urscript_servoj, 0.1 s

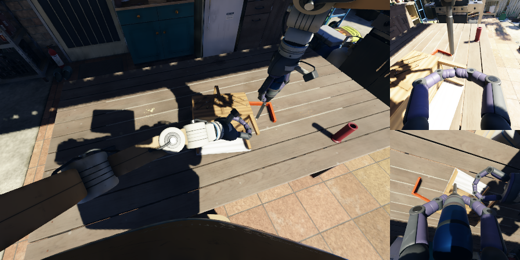R joints 118 13 -130 71 -67 35 26, 482 -238 311, 0 -1 -100, -50 87 0, 22, tips 0 -21 145, 0 18 146. L joints 39 -4 -66 70 -12 -21 126, 449 -188 202, 46 -80 -39, -87 -49 -1, 0, tips 0 7 129, 0 -6 130. Torso joints 584. Base. Head 0 55. Camera 89 2 682, 57 0 -82, 0 -100 0
servoj([2.0525, 0.2343, -2.2673, 1.2444, -1.1725, 0.6121, 0.4456]) # right
rq_move(210) # right
set_thumb([0.000, -0.021, 0.145]) # right
set_index([0.000, 0.018, 0.146]) # right
servoj([0.6858, -0.0703, -1.1583, 1.2271, -0.2131, -0.3593, 2.1935]) # left
rq_move(255) # left
set_thumb([0.000, 0.007, 0.129]) # left
set_index([0.000, -0.006, 0.130]) # left
set_torso([0.584])
set_base([0.000, 0.000, 0.0000])
set_head([0.0005, 0.9591])

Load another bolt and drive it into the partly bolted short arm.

servoj([2.0524, 0.2312, -2.2697, 1.2384, -1.1735, 0.6165, 0.4422]) # right
rq_move(240) # right
set_thumb([0.000, 0.001, 0.135]) # right
set_index([0.000, -0.011, 0.131]) # right
servoj([0.6870, -0.0714, -1.1576, 1.2231, -0.2140, -0.3570, 2.1939]) # left
set_thumb([0.000, 0.005, 0.128]) # left
set_index([0.000, -0.002, 0.128]) # left
set_base([0.008, -0.025, 0.0774])
